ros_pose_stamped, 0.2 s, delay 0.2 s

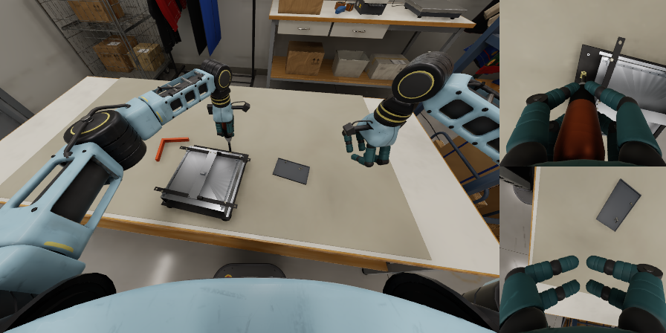R 421 -301 251, 0 0 -100, 99 17 0, 8, tips 19 -12 109, 19 12 109, -19 12 109, -19 -12 109. L 603 87 169, 3 -2 -100, -100 0 -3, 5, tips 21 10 128, 19 -11 130, -19 -3 129, -19 7 130. Base. Head 0 55. Camera 127 -1 624, 57 0 -82, 0 -100 0
right_pose: {position: {x: 0.4207, y: -0.3011, z: 0.2510}, orientation: {x: -0.645, y: -0.764, z: -0.002, w: 0.001}}
right_gripper: {position: 0.0079}
right_thumb: {thumb_x: 0.0186, thumb_y: -0.0121, thumb_z: 0.1092}
right_index: {index_x: 0.0186, index_y: 0.0120, index_z: 0.1085}
right_middle: {middle_x: -0.0186, middle_y: 0.0118, middle_z: 0.1086}
right_ring: {ring_x: -0.0186, ring_y: -0.0116, ring_z: 0.1087}
left_pose: {position: {x: 0.6034, y: 0.0866, z: 0.1694}, orientation: {x: -0.706, y: 0.708, z: -0.018, w: 0.003}}
left_gripper: {position: 0.0052}
left_thumb: {thumb_x: 0.0213, thumb_y: 0.0100, thumb_z: 0.1281}
left_index: {index_x: 0.0186, index_y: -0.0114, index_z: 0.1295}
left_middle: {middle_x: -0.0186, middle_y: -0.0025, middle_z: 0.1289}
left_ring: {ring_x: -0.0186, ring_y: 0.0073, ring_z: 0.1302}
base: {forward: 0.0000, left: 0.0000, turn_left: 0.000}
head: {pan: -0.001, tilt: 0.961}

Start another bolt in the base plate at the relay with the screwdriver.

right_pose: {position: {x: 0.4208, y: -0.3011, z: 0.2512}, orientation: {x: -0.644, y: -0.765, z: 0.000, w: 0.001}}
right_gripper: {position: 0.0082}
right_thumb: {thumb_x: 0.0186, thumb_y: -0.0116, thumb_z: 0.1090}
right_index: {index_x: 0.0186, index_y: 0.0118, index_z: 0.1085}
right_ring: {ring_x: -0.0186, ring_y: -0.0118, ring_z: 0.1089}
left_pose: {position: {x: 0.6039, y: 0.0849, z: 0.1680}, orientation: {x: -0.706, y: 0.708, z: -0.019, w: 0.003}}
left_gripper: {position: 0.0002}
left_thumb: {thumb_x: 0.0186, thumb_y: -0.0051, thumb_z: 0.1197}
left_index: {index_x: 0.0186, index_y: 0.0160, index_z: 0.1123}
left_middle: {middle_x: -0.0186, middle_y: 0.0239, middle_z: 0.1094}
left_ring: {ring_x: -0.0186, ring_y: -0.0235, ring_z: 0.1092}
base: {forward: 0.0000, left: -0.0001, turn_left: 0.000}
